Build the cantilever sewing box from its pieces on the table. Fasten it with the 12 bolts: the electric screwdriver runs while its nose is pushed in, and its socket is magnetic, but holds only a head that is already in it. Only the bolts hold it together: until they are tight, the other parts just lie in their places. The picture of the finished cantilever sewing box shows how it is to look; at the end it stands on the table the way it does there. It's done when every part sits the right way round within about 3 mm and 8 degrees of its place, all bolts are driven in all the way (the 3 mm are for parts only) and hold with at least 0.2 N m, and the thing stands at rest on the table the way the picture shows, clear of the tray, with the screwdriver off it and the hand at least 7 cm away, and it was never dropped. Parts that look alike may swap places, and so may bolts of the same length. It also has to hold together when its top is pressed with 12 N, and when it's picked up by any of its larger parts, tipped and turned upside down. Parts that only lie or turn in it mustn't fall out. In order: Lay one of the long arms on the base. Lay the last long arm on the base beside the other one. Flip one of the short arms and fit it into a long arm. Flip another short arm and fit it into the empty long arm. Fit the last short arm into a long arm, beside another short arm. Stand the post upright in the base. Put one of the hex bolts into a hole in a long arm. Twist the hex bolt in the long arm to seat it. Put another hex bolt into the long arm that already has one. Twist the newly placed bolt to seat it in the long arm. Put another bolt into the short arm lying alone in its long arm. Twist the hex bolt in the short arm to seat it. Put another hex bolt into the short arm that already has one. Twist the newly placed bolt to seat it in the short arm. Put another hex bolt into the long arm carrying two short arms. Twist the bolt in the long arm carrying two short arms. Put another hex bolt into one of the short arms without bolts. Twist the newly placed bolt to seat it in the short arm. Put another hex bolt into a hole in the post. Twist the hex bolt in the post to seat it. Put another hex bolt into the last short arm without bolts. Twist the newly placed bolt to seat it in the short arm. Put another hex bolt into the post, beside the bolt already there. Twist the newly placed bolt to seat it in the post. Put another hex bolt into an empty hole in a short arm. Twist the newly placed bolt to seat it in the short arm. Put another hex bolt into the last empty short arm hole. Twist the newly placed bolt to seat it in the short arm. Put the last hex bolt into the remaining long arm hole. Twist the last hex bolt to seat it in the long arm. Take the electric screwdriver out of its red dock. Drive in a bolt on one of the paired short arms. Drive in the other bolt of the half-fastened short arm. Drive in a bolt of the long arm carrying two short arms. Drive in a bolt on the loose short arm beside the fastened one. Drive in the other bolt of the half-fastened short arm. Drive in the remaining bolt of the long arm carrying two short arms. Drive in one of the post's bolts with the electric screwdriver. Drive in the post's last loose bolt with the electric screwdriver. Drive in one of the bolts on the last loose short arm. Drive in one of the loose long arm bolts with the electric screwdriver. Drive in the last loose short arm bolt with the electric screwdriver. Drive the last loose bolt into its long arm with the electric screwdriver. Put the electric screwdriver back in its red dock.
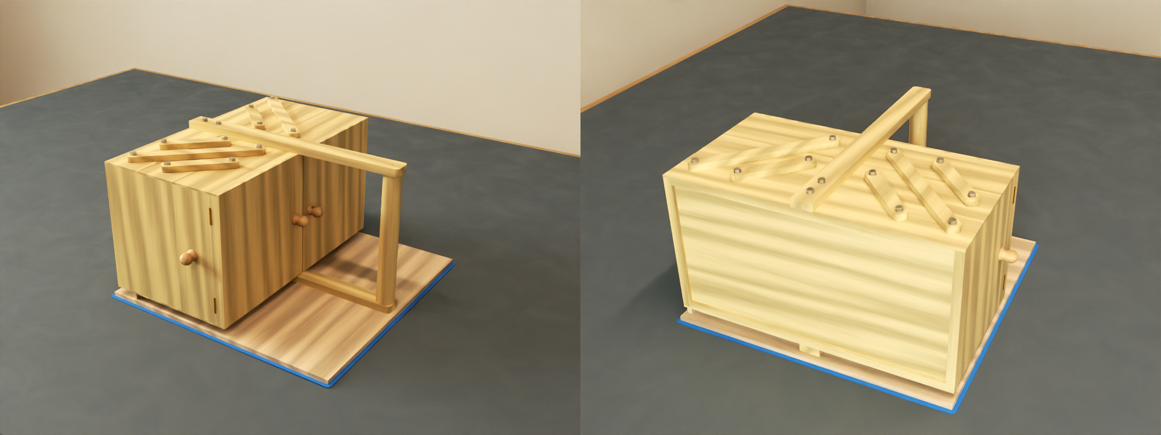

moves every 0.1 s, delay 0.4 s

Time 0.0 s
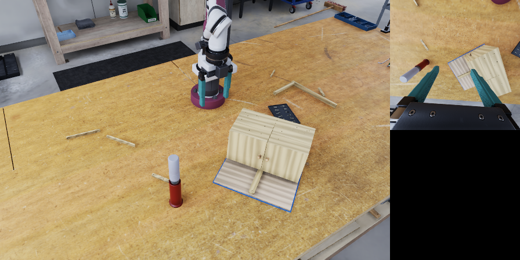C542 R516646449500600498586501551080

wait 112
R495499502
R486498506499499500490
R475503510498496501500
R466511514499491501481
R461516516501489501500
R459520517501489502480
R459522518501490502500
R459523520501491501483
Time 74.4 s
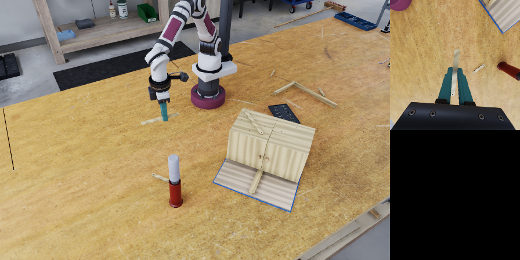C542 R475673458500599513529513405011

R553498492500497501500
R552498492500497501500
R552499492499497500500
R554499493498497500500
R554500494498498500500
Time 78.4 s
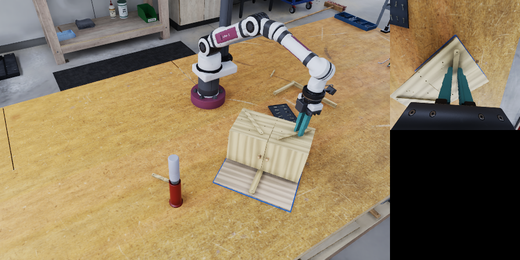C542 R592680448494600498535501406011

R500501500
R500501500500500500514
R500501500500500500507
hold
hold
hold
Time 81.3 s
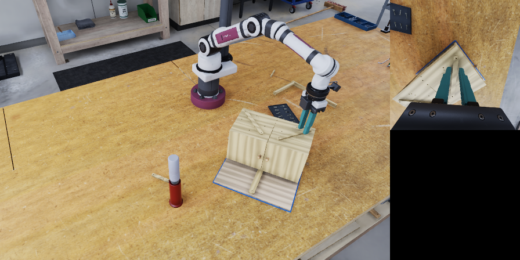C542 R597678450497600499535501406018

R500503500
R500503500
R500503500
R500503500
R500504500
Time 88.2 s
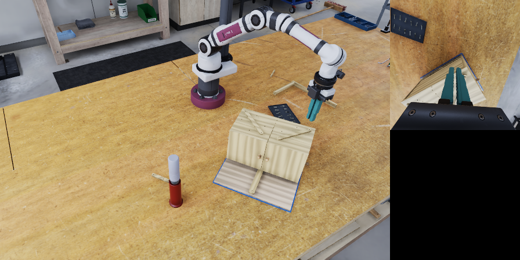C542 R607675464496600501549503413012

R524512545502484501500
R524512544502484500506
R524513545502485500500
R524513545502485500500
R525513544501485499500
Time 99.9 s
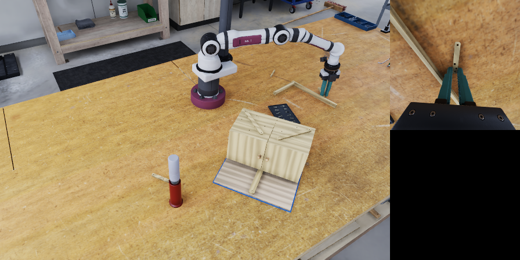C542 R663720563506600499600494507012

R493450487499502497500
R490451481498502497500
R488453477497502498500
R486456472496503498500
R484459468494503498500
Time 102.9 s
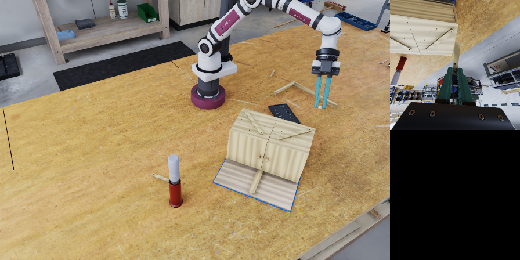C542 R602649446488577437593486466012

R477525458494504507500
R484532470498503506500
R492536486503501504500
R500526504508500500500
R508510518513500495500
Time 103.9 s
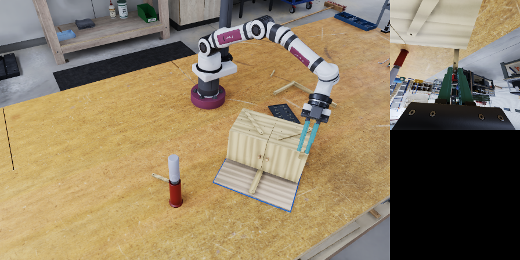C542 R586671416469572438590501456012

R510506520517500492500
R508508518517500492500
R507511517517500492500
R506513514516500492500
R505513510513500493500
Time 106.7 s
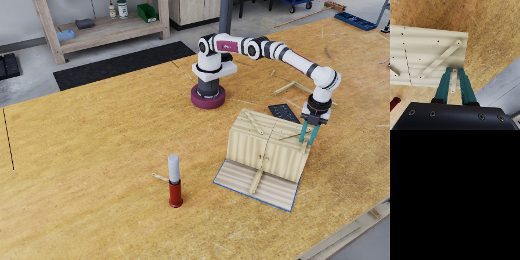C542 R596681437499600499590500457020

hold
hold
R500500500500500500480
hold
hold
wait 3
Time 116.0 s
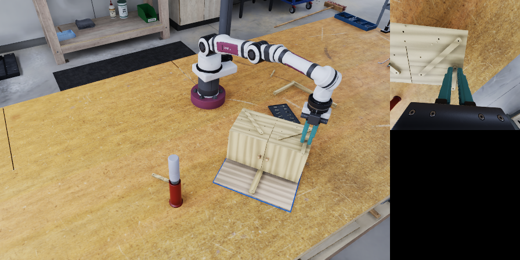C542 R596679436499600499590500457012

R501503500
R501503500
R500502500
hold
hold
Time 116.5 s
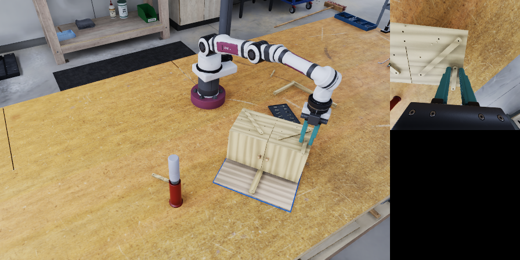C542 R596680436499600499590500457020

R500500500500500500480
hold
hold
hold
hold
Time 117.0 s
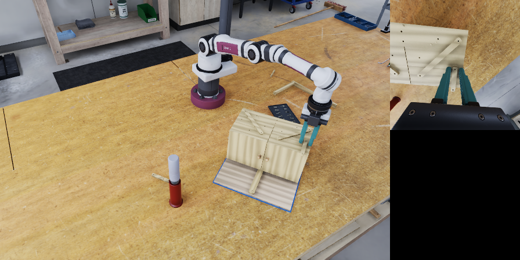C542 R596681436499600499590500457020

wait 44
R499496502
R498491504
R497491508500504500500
R496493511501508501500
R497494513501512501500
R498496514501516501500
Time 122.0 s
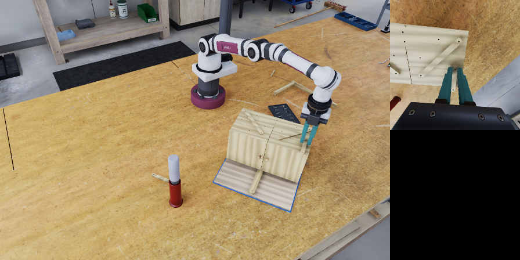C542 R595679437499600499590500457012

R498497514500517501500
R498498514500517500500
R498498515500516500500
R498498515500516500500
R499499514500517500500
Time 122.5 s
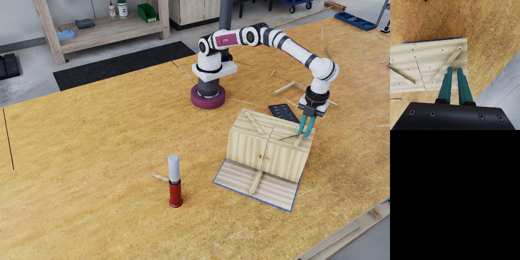C542 R594676443498600500579502439012

R499500514500517500500
R499500513500516499500
R499501511500515499500
R499503509500512500500
R499506508501508500500
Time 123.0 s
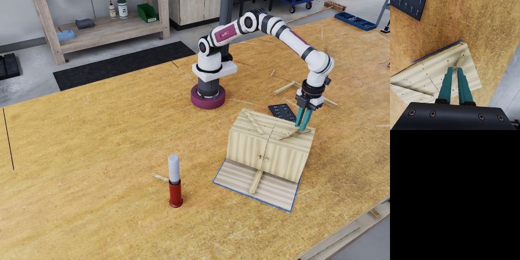C542 R593675451498600499556501417012

R499507505501505500500
R499507501
R500505500
R500502500
hold
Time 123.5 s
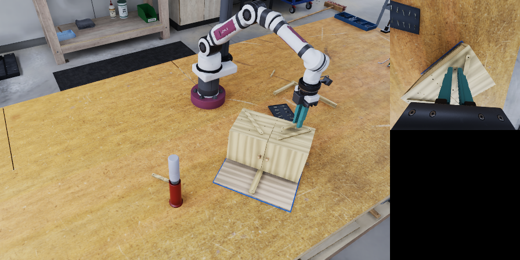C542 R592678456499600500535501406012

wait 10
R500501500
hold
R500501500
R500501500
R500502500
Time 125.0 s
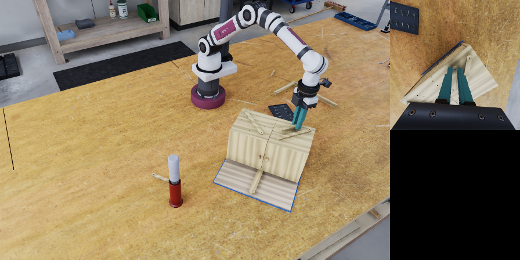C542 R592679456498600500535501406012

hold
R500501500
R500501500
R500501500
R500501500
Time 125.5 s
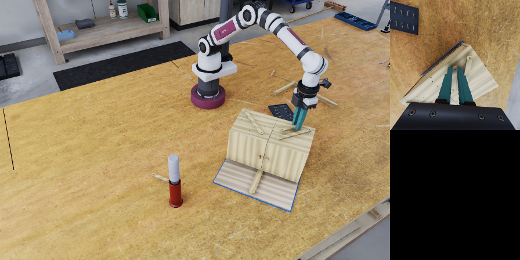C542 R592680456498600500535501406012

R500501500500500500514
R500500500500500500507
hold
hold
hold
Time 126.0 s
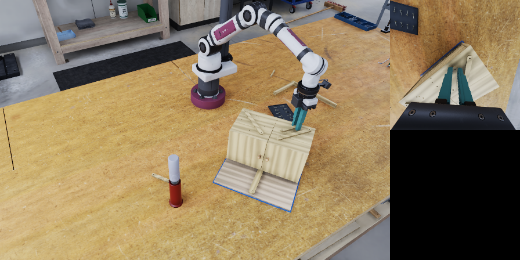C542 R592680456498600500535501406012

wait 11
R500498500
R499493499
R496492499
R493495498
R492498498
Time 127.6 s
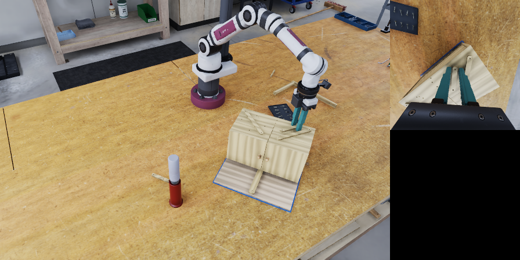C542 R592681456498600500535501406019

hold
R499500499500500500488
R500501499
R500502500
R500503500
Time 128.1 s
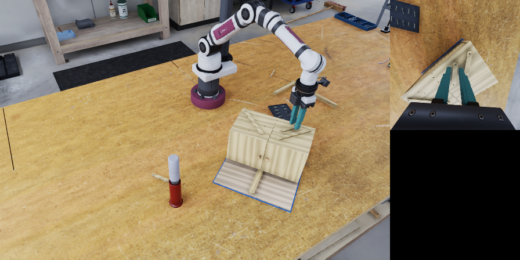C542 R589678456499600500535501406019

R500503500
R500503500
R500503500
R500504500
hold
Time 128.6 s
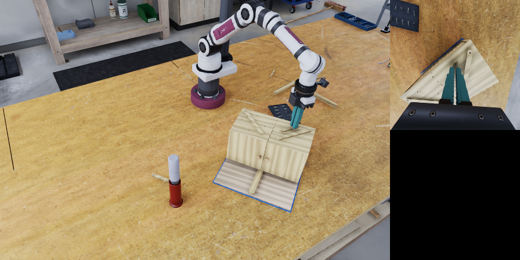C542 R589679455499600500535501406004

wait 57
R500501500
R498492500
R491483498499501500500
R476480494499505499500
R462483492499508499505
R453488491499509500500
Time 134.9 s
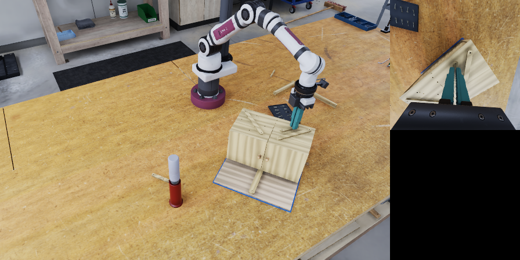C542 R589679455498600500535501406004

R448492489500510501515
R446494489500511501500
R446496489500511501505
R446499488500511501500
R446501488499512501510
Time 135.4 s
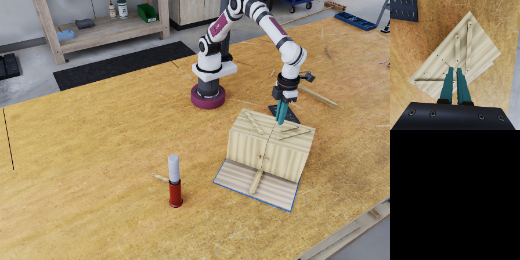C542 R574671452500600498525498403008

R446503488499512501500
R446504489499512501500
R446506489499512502500
R445507489499512502500
R446510489499512501500
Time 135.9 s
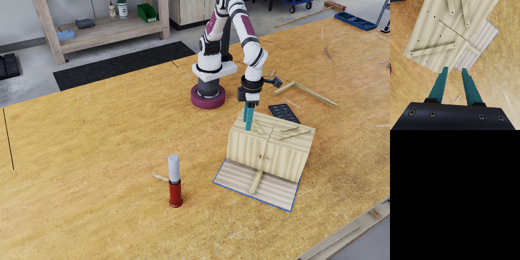C542 R541669445500600498502498400034

R447512489499511501500
R447514489499511502500
R448516490499511502500
R450519490499510501500
R451523489499509501500
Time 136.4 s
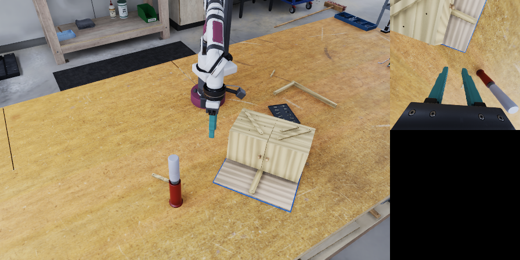C542 R512673439500600497479497402034

R453528490499508501500
R457532491500507501500
R461538492501506501500
R468542493501505501500
R477544494501504500500
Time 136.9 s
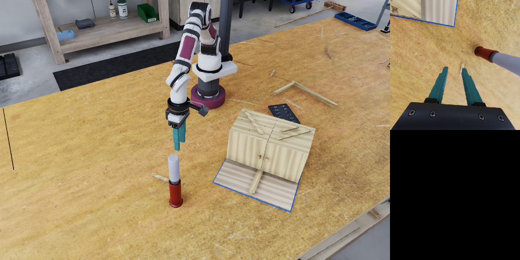C542 R484684433498600496461496408034

R485541495502502500500
R492533498
R497522499501500500500
hold
R500502499
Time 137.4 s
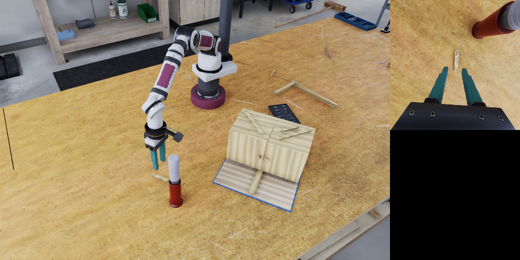C542 R467706430499600500453500412034

hold
hold
R500500500
hold
hold
hold
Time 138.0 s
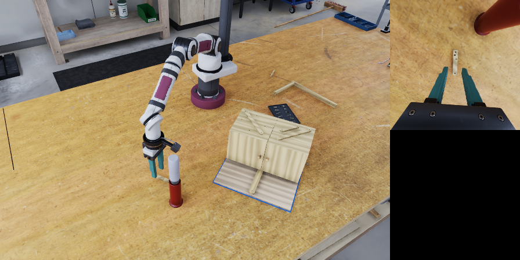C542 R466713429499600502453501412034

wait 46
R498503501500499500488
R492508504500497500500
R489512505500496500500
R491512504500496500500
R495511503
R498510501
R499507500
R500503500
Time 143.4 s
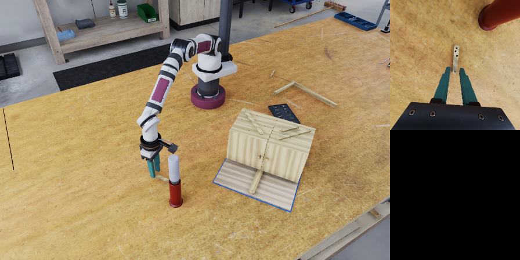C542 R463717431499600502457501410022

hold
hold
R500501500500500500488
hold
hold
hold
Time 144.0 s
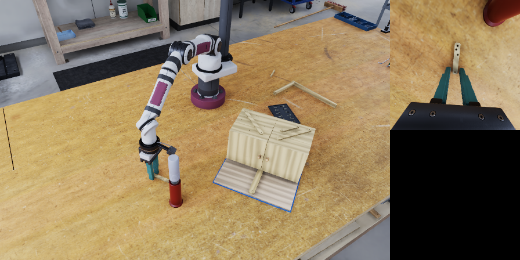C542 R462721431499600502458501409022

R500501500500499500497
hold
R501501500500500500500
hold
hold
hold
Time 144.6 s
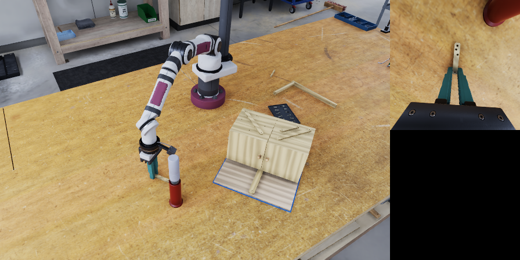C542 R462721431499600502458501409012

R500501500
hold
R500497500
R501488501
R506479502501500502500
R516473505502500505500
R525469509504500508500
R532468513506500512500
R535469515507501514500
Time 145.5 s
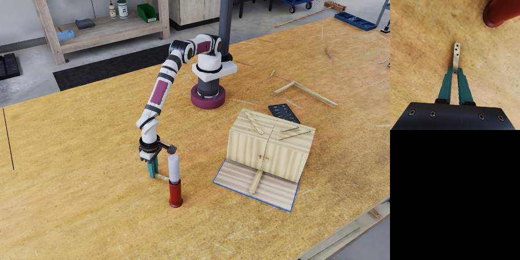C542 R462718432499600501458501409012

R536470517508501514500
R536471518509500514500
R536472520508500514500
R537472522508501514500
R536473524508501515500
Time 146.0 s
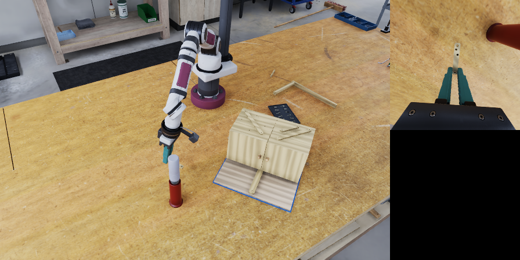C542 R476702437481598508458499409012

R535473526509501515500
R534474527509501516500
R534475526509501516500
R534476526509501516500
R534479522507501513500
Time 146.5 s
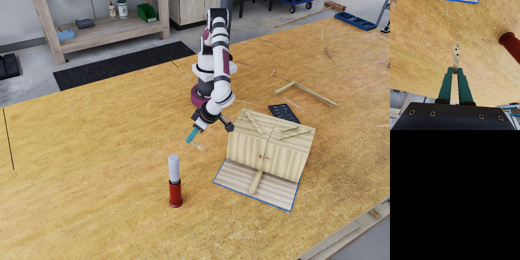C542 R496686448455587521457500409012

R535485511503501505500
R534492501500501497500
R529497493496501490500
R525500490494500485500
R524501489493500483500
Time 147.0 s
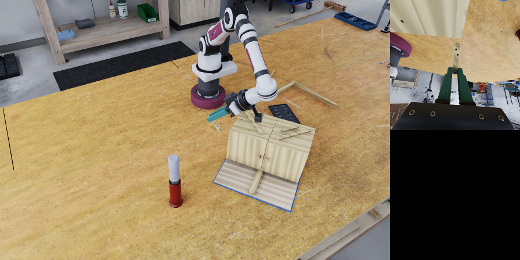C542 R513674461434569531457500410012

R523501489492500483500
R521501489492500483500
R520502490492500483500
R520504490492500483500
R518506491492500484500
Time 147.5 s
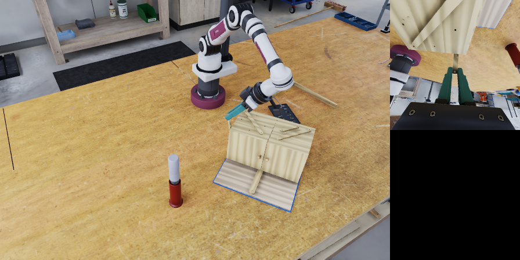C542 R531671459447581526457501410012

R516508492492500484500
R514510493492500485500
R510512495493501486500
R507512496494501488500
R504511498496500492500
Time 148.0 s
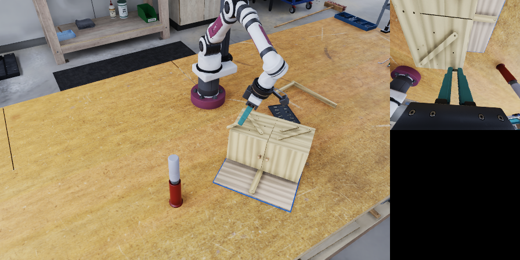C542 R541673454474596513457501410012

R502509499498500495500
hold
hold
hold
hold
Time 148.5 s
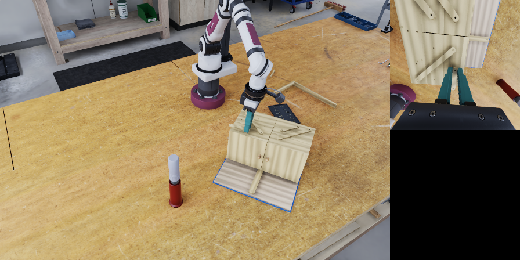C542 R546679451497600502457500410012

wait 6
R500501500500500500508
hold
hold
hold
R499500500
R497499501500500501500
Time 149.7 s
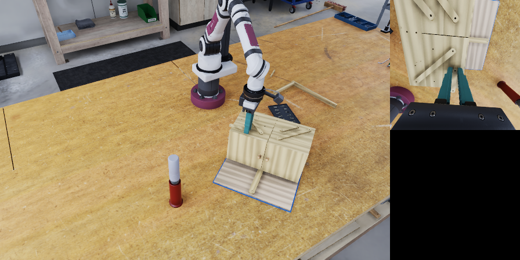C542 R547680451499600501456501410019

R494497503501499502500
R492497504503500505500
R491499504504500508500
R491500504504500508500
R492500505504500508500
R493501504503500506500
